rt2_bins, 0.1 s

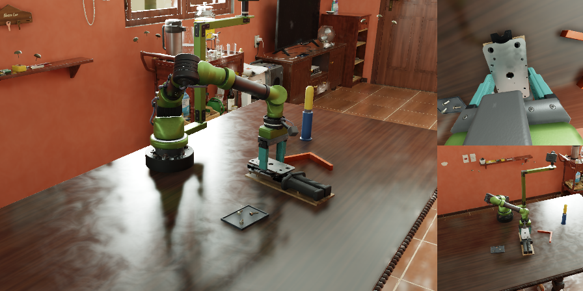R 352 98 60, -1 0 -100, 18 98 0, 75. Camera 1021 -1156 658, -54 76 -36, 82 58 1

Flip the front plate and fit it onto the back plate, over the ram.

0 128 128 127 128 128 128 80
